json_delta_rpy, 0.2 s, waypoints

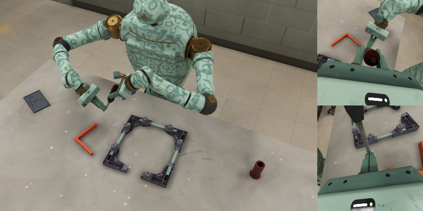R 503 -100 96, 0 81 -59, 100 -1 -1, 1. L 504 -28 240, 11 -75 -65, -97 -24 10, 32. Base. Camera 1201 548 1134, -60 -30 -74, -44 90 0

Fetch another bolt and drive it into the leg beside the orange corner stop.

{"right": {"position": {"x": -0.4, "y": -0.4, "z": -0.2}, "rotation": {"roll": -0.2, "pitch": 0.0, "yaw": 0.1}, "grip": 0.00}, "left": {"position": {"x": 0.1, "y": -0.3, "z": 0.5}, "rotation": {"roll": 0.2, "pitch": -0.1, "yaw": 0.0}, "grip": 0.20}, "base": {"forward": 0.1, "left": -0.5, "turn_left": 0.0}}
